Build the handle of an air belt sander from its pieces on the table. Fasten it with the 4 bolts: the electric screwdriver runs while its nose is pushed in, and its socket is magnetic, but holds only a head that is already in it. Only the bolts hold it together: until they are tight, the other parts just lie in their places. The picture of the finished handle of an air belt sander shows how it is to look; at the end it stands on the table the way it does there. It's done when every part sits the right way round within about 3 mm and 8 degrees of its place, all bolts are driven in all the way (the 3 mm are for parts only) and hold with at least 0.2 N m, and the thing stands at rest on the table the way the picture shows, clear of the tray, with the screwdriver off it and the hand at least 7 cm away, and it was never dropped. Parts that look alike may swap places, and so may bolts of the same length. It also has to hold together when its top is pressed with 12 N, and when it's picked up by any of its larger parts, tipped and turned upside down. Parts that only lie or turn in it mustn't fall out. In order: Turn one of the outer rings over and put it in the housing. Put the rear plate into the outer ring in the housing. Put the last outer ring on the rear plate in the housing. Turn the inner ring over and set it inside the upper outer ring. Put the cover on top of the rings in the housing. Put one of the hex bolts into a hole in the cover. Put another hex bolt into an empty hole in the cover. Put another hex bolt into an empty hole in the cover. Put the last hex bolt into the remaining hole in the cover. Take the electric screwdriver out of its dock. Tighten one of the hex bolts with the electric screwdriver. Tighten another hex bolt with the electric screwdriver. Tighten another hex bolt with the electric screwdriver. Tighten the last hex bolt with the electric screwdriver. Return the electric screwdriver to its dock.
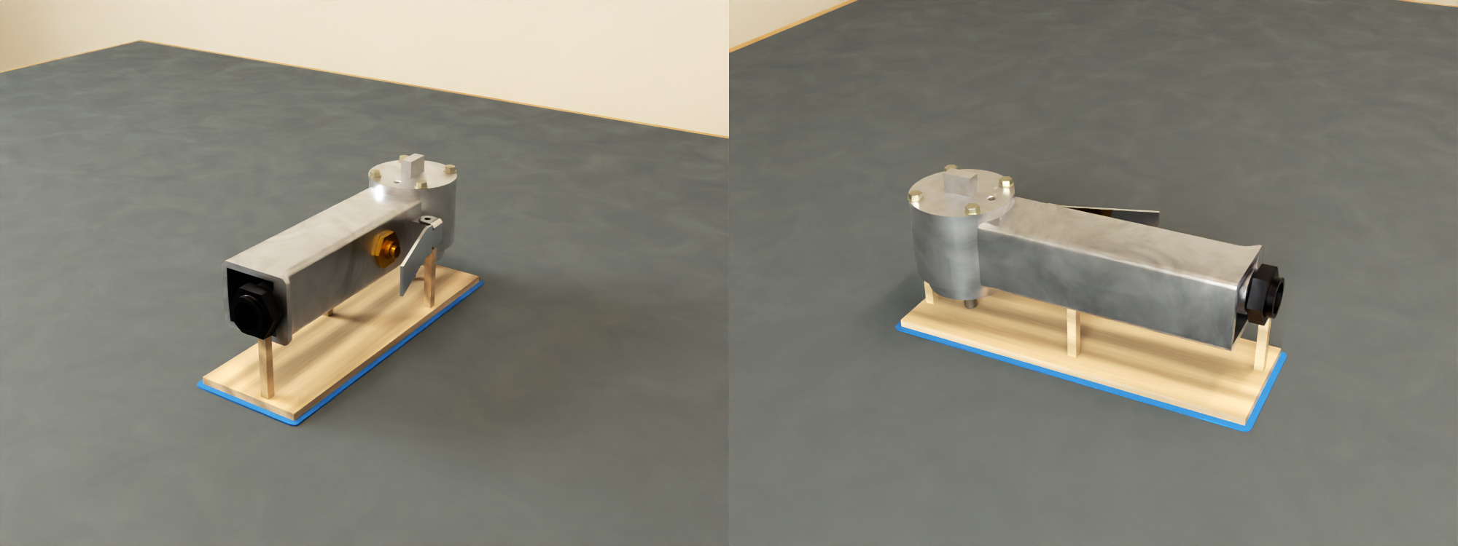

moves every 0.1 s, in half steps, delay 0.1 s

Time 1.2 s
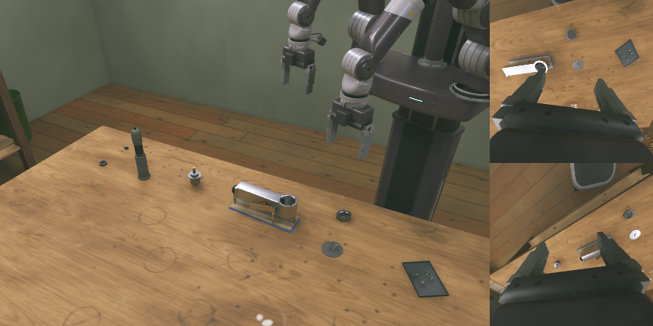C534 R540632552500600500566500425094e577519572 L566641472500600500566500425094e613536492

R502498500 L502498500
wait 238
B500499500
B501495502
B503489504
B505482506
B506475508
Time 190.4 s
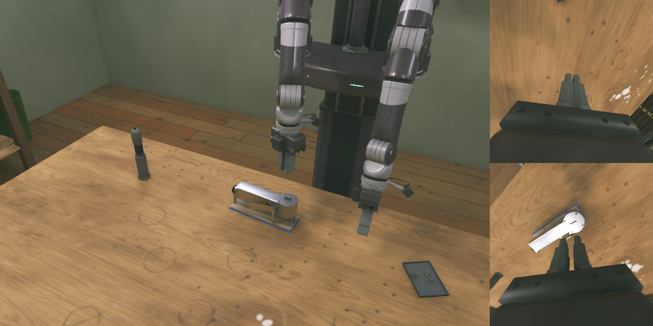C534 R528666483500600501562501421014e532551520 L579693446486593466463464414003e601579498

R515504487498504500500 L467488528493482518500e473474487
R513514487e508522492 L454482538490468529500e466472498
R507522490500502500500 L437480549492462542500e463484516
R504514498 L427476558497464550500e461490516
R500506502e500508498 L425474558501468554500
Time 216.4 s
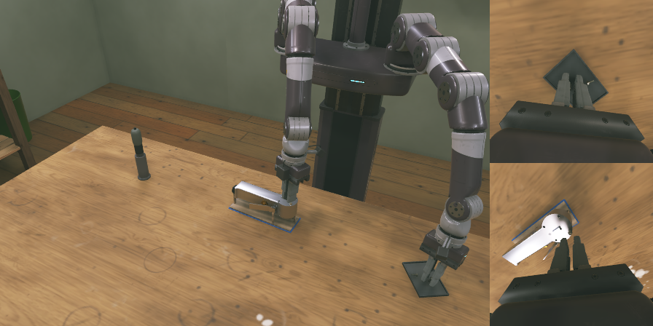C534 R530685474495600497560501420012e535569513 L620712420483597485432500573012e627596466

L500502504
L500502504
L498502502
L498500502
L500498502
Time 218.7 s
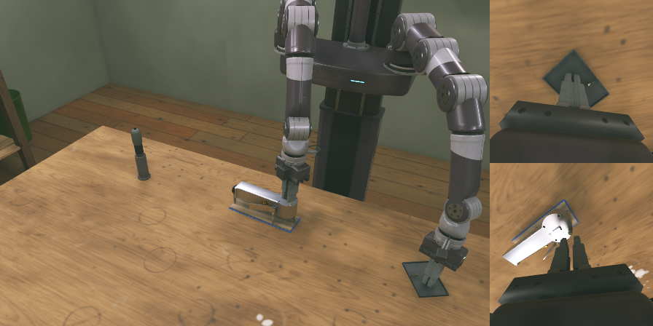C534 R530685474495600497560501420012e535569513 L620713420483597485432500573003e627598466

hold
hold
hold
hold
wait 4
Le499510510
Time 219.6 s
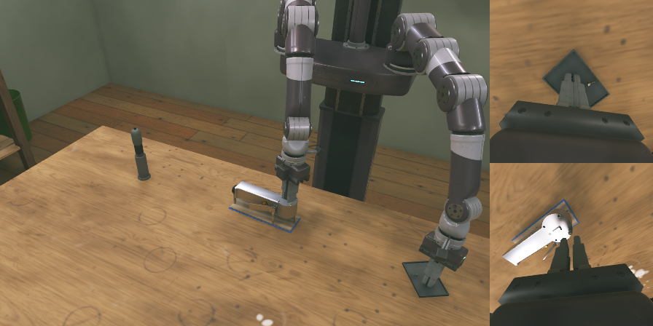C534 R530685474495600497560501420012e535569513 L620713420483597485432500573003e627598466

hold
Le497514516
Le497516520
R500496502500500500505e500502506 L500496502
R500492508 L500492504e498502508
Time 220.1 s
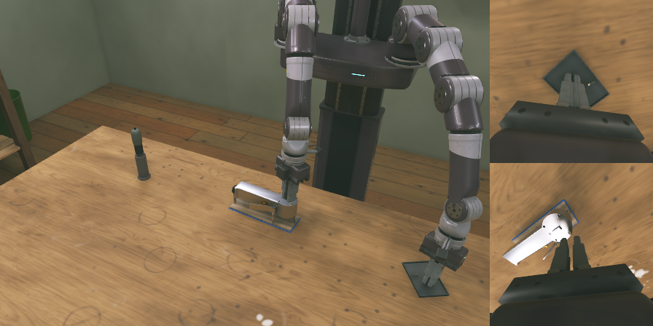C534 R530685474495600497560501420012e535569512 L620713420483597485432500573004e627600469

R503478512500500498500 L500482504
R507462518500502498497 L500472502
R509452526502502496500e503456518 L496466506500502498500e496468498
R513438527502502496500 L489456511498512496500
R514436531502504496500 L477456521498526496500e486454503
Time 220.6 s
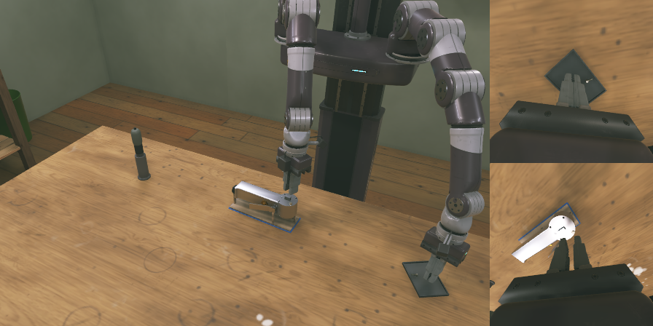C534 R532678477497600498559500419014e536561515 L620708420484597485432500573004e627595470

R512454529504504496500e503460520 L466462534498542492500
R507474520504502496500 L458464538497558490500e468458510
R505494514 L447470549499570488500
R500506508 L443470549497576488500e455462514
R500510506e500512500 L441474555497580488500
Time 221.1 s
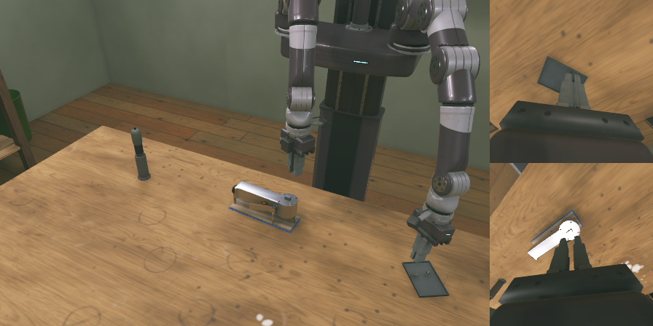C534 R535668483500600500557500418014e536551519 L610698429486598489472507596004e619582471

R500506504 L441472553497580488500
R498504506 L443474557499580490500e453472523
L443470557499582490500
R500498502 L443468557499582490500
L443472555502582492500e453472527
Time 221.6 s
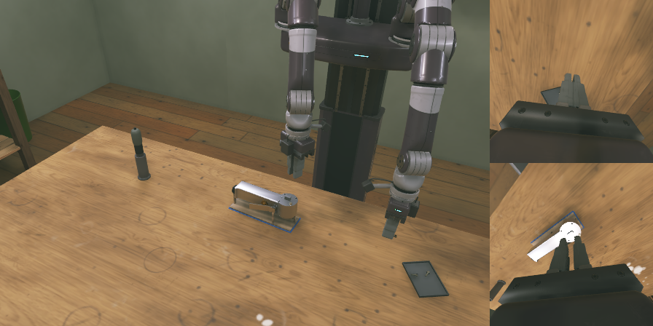C534 R535670483500600500557500418014e536553519 L594691444491600495548508587004e606571477

L445472551502582492500
L447474551498580492500
L446480547490574499500e460478538
L446486543482564503500
L448490537476552507500
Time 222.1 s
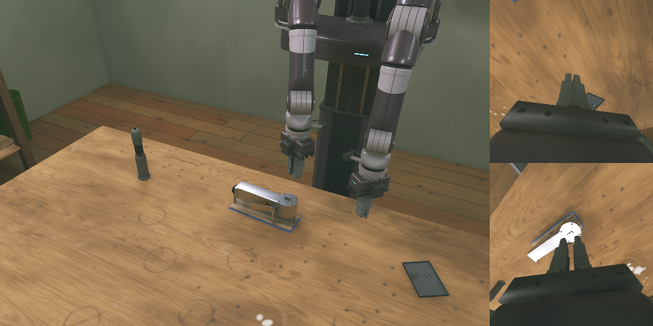C534 R535670483500600500557500418014e536553518 L580685456496600497594504534004e593563486

L452492531473544511500
L463494522477532511500
L477496515482518509500
L485498511488512507500
L486500509490510505500
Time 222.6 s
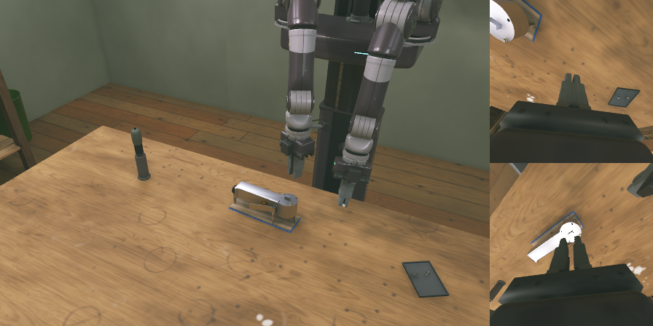C534 R535670483500600500557500418014e536553518 L568683465485597479599513490004e593564502

L492500504486510503500
L486498509488510505500e494498502
L479496515490512509500
L477496517489516511500
L469496526477526511500e486504509
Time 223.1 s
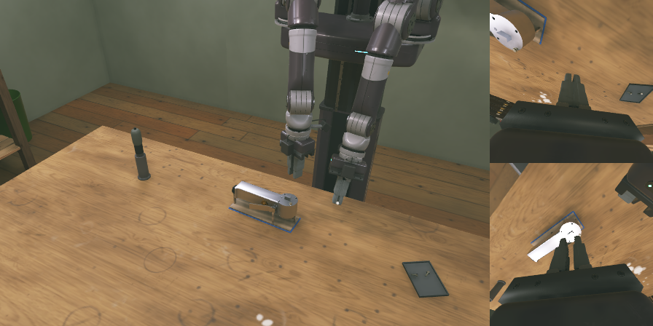C534 R535670483500600500557500418014e536552518 L564683467478593471596516478004e594566507

Re498504506 L454492534463538516500e470508508
L446492537457542518500e466520508
L444490539455542520500e462534506
L444488539453540521500e458544506
L446490541453538521500e458554508
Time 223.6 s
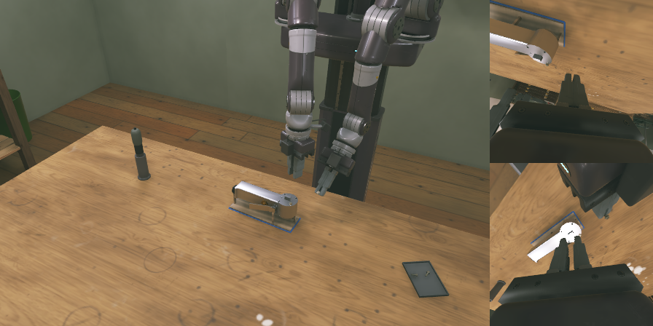C534 R535670483500600500557500418014e536553519 L551682476451575455579516441004e586570509

L452490537459532518500
L458490532465526516500e483550517
Re500498494 L471492524473518513500
L485494515482510509500
L494496508492506504500
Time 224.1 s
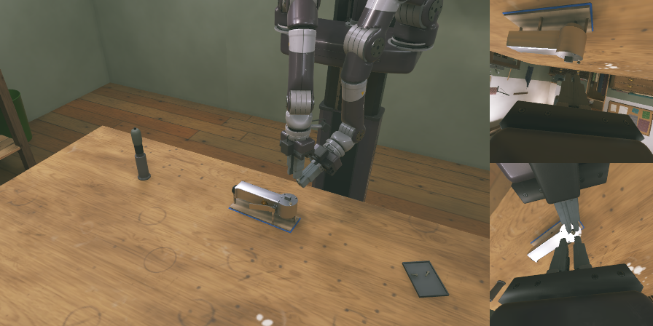C534 R535670483500600500557500418014e536553519 L539679485429548449559502419004e579583514

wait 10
R500498502
hold
hold
hold
hold
hold
hold
R500500502
R500504502
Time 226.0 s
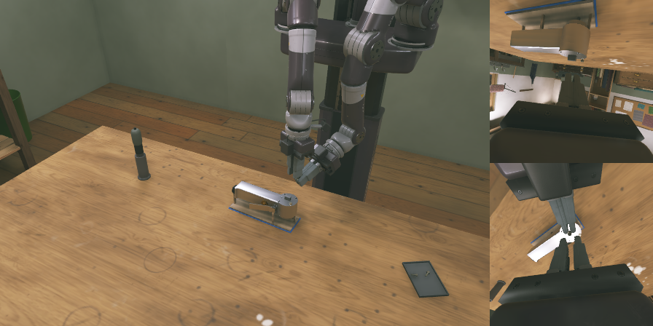C534 R535670483500600500557500418014e536553519 L538679486426545450556500417004e580585514

R502506504
R502510506
R500512506
R500512504
R500510502
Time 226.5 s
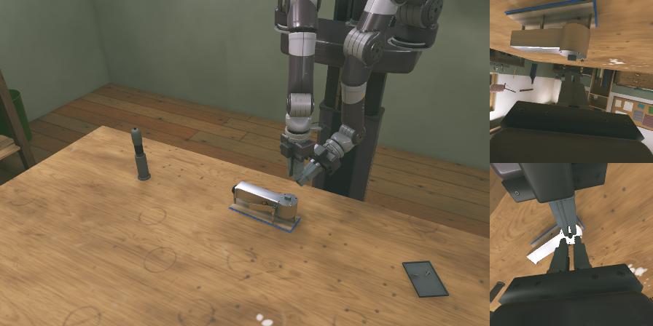C534 R535673484500600500557500418014e536555519 L538679486426545450556500417004e580585514

hold
R500502502
R502500502500500500486 L500498502
hold
hold
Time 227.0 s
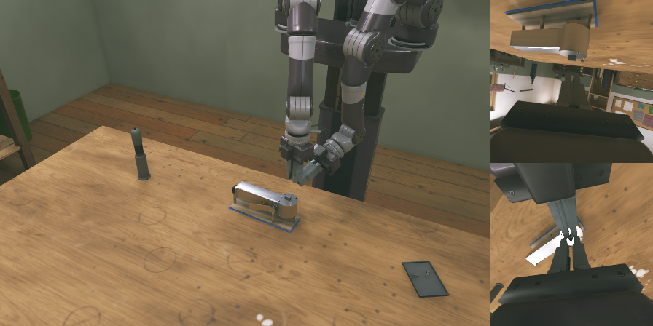C534 R535675484500600500557500418009e536557518 L538679486426545450556500417004e579585514

hold
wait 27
L500498502500500500509
hold
hold
hold
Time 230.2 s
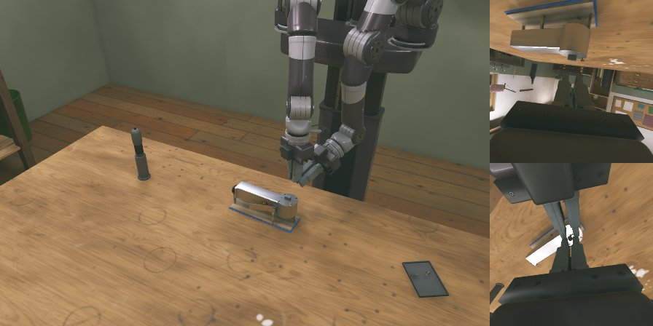C534 R535675484500600500557500418009e536557518 L538679486426545450556500417013e579584514

R500498502
R500494502 L504496504
R500490502 L508494506
R502484502 L515490511
R500482502 L523486515498500498500
R492488498500502502500 L532488506493502490500
R482500495498506504500 L540496496487504479514
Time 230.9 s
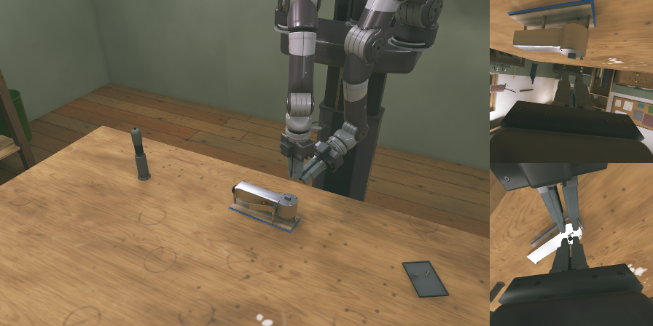C534 R535672484500600500557500418009e536554519 L541677488427545449556499417013e580582515

R467518488494510506500 L547504479480508463500
R457536484494514508500 L552512465475512451500
R455548484495514510500 L556518457473518443500
R459550486493510510500 L559520451475522437500
R474542491494506506500 L561520451479526435500
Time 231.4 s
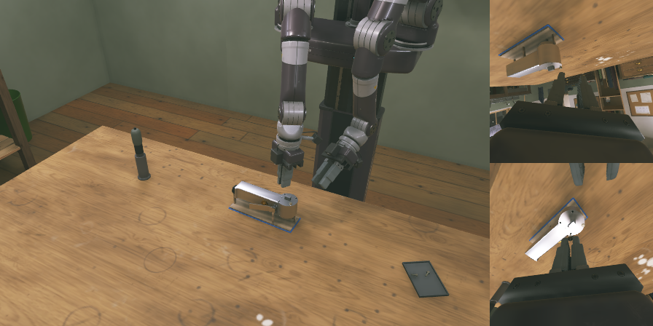C534 R526679480494600498549501413009e533562518 L554679481441560446540464416027e584576508

R488530497496504504500 L562520453485528437500
R496518500 L564520453489532439500
R500510502 L564520453495536440500
L562520455499538442500
L562518455503542446500
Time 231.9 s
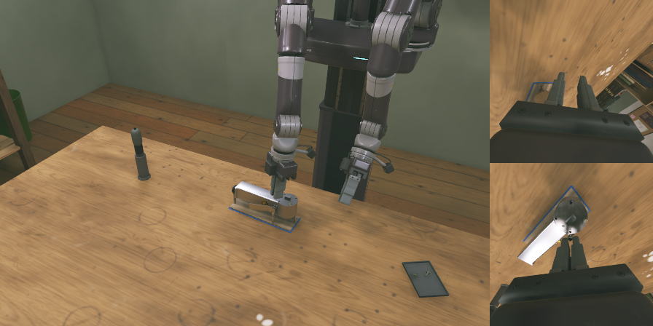C534 R522687479490599495546500411009e531570518 L571686467466580450486443419027e591570497

L562516457507544450500
L562516455510548453500
R500498502 L560516455514550459500
L562516455516554463500
L562516453512558469500
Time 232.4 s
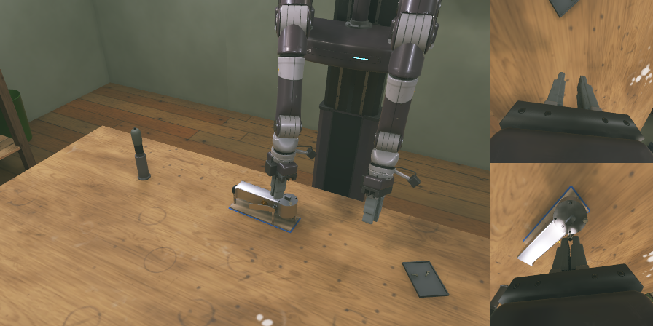C534 R522687479490599495546500411009e531570518 L588691454487593467431467436027e600569486

L561516449507564476500
L563516447501570482500
L565516440495576484500
L565518436489578489500
L561520435485578491500
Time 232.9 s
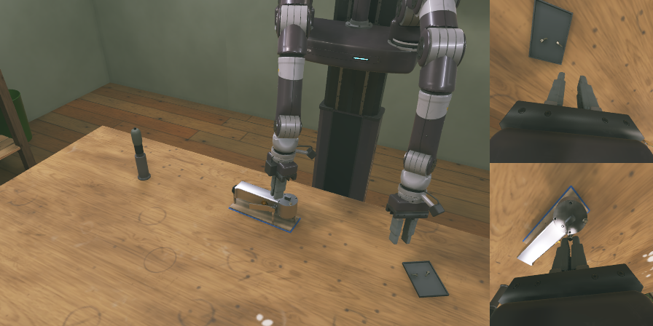C534 R522687479490599495546500411009e531570518 L605697439491597477401489492027e613574472

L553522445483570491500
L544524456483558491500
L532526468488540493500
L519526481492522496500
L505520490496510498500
